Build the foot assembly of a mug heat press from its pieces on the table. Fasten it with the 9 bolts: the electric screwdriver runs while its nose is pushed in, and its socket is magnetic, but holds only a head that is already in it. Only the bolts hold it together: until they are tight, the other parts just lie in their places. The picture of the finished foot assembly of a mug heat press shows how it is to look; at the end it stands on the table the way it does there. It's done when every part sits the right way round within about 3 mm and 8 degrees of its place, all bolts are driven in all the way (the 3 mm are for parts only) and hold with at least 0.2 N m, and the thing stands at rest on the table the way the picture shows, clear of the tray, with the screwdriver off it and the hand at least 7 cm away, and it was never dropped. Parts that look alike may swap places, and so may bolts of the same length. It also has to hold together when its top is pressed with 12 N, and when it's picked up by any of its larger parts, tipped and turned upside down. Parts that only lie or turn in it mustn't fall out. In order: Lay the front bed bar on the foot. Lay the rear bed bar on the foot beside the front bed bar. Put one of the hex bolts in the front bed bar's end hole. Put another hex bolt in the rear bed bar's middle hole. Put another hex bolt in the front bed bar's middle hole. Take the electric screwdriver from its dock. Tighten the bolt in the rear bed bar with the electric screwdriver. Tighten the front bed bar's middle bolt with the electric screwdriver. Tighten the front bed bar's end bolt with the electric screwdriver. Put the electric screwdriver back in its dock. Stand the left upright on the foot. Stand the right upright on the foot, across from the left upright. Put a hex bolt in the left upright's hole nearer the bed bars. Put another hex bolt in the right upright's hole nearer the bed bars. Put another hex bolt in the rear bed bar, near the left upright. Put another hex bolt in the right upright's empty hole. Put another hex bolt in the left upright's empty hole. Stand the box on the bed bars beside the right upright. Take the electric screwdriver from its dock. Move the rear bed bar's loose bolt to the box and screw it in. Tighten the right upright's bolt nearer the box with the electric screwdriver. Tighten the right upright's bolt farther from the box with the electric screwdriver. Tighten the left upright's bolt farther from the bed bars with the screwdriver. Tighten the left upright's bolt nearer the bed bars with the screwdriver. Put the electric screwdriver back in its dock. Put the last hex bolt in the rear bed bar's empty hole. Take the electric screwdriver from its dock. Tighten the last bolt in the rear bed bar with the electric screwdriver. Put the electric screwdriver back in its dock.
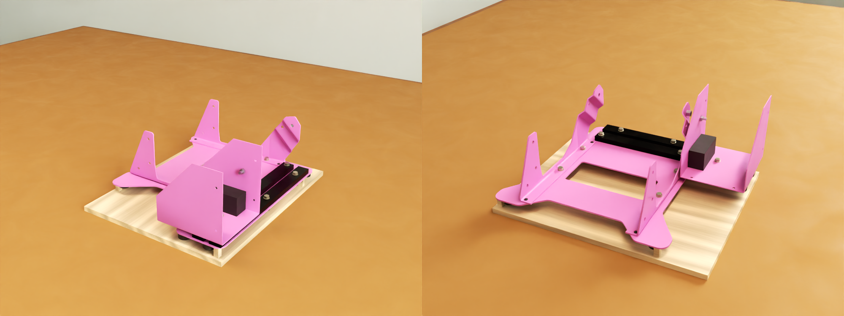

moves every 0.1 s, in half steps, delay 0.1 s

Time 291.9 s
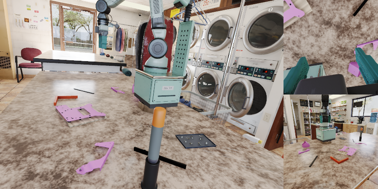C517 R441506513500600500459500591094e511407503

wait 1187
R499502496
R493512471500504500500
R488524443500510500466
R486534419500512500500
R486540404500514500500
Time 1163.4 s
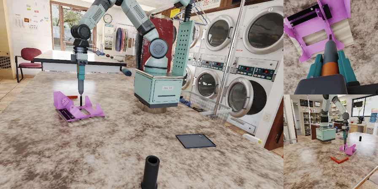C517 R426546458499600499447500585030e467429499

hold
hold
hold
hold
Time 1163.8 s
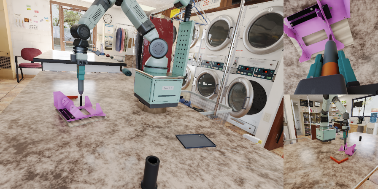C517 R426546458500600500447500585030e466429499

R502500500
hold
R501498498
hold
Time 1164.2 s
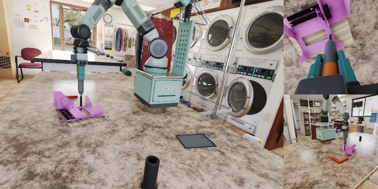C517 R426546458499600500447500585030e467429498

R500498498
R498498499
hold
R500500498
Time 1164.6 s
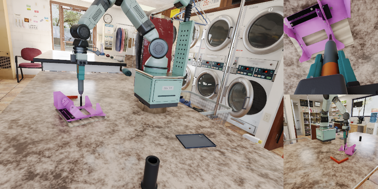C517 R426546458500600500447500585030e466429498

R500498498
hold
hold
hold
hold
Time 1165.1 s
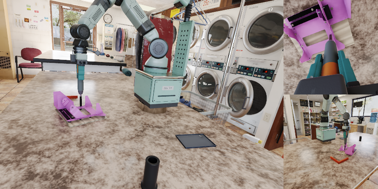C517 R426546457500600500447500585030e466429498

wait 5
R500500498
hold
hold
hold
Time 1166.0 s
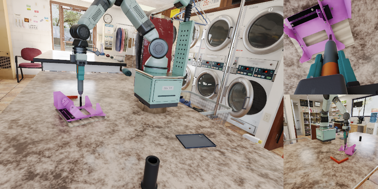C517 R426547457500600500447500585030e466430498

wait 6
R498500500
R499502502
R500504502
hold
R502508501
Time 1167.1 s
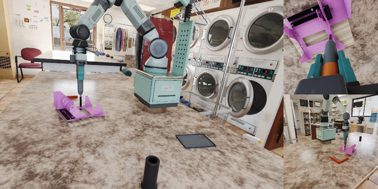C517 R426547457500600500447500585030e466430498

R500510502
hold
R500506502
hold
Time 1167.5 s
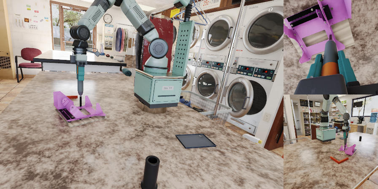C517 R426548457500600500447500585030e466430498

R502508501
R500508502
hold
hold
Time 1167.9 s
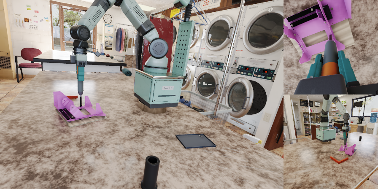C517 R426548457500600500447500585030e466430498

hold
hold
R500508502
hold
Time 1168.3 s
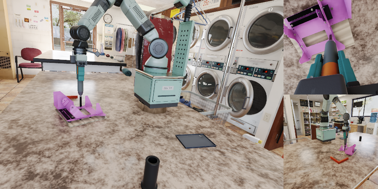C517 R426548457500600500447500585030e466430498

R500508502
R500508502
R502510500
hold
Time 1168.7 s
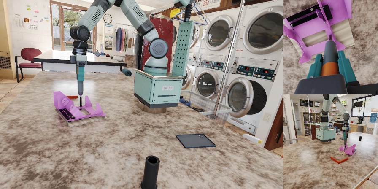C517 R426548457500600500447500585030e465430498

hold
hold
R500508502
hold
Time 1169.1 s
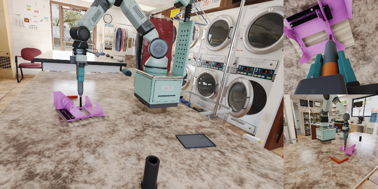C517 R426548457500600500447500585030e465430498

hold
hold
hold
hold
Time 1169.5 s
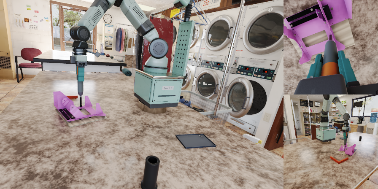C517 R426548457500600500447500585030e465431498

hold
hold
hold
hold
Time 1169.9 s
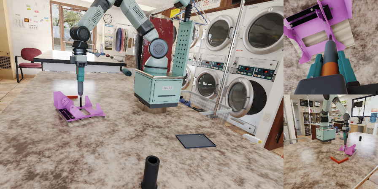C517 R426548457500600500447500585030e465431498

R500508502
hold
hold
hold
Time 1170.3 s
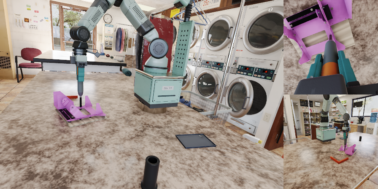C517 R426549457500600500447500585030e465431498

R500508502
hold
R500508502
hold
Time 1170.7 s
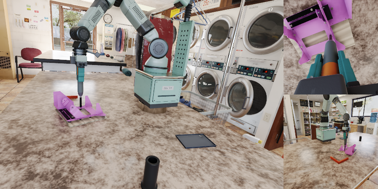C517 R426549457500600500447500585030e465431498

hold
hold
hold
hold
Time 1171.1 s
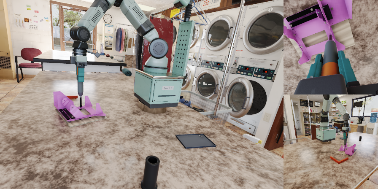C517 R426549457500600500447500585030e465431498

R500504502
R499472502
R497438503
R497444503
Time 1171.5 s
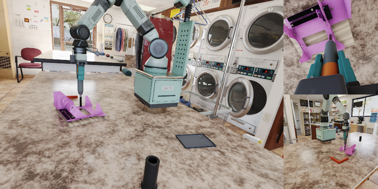C517 R426545458500600500448500585030e466430498

R500474500
hold
hold
hold
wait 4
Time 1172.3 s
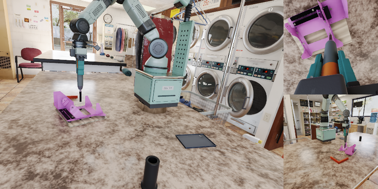C517 R425540458500600500447500585030e470426499

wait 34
R510496489500498500500
R528490470500492500500
R547488451500486500500
R560486437500482500500e518486475
R567488431500480500500
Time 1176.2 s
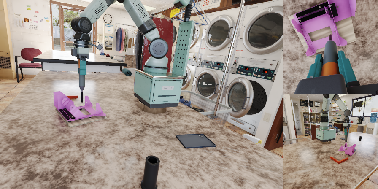C517 R431539452500600500443500582030e472425497

R563492432500480500500
R551500442500484500500
R533508459500490498500
R517510477500494498500
